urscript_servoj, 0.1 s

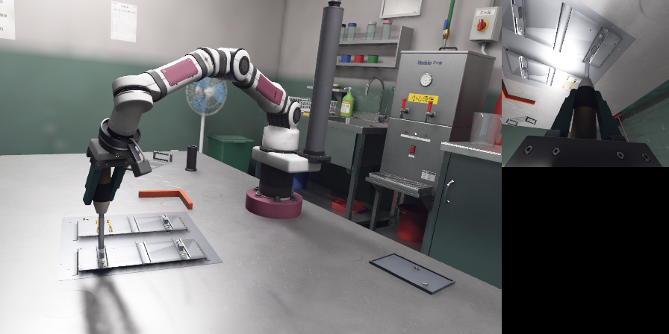R joints -24 62 49 -58 93 83, 529 100 121, 9 -49 -86, 98 19 0, 33. Camera 711 862 376, -57 -79 -22, -82 56 10
servoj([-0.4118, 1.0847, 0.8515, -1.0123, 1.6232, 1.4549])
rq_move(149)

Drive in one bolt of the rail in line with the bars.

servoj([-0.4099, 1.0858, 0.8613, -1.0043, 1.6079, 1.4656])
rq_move(253)
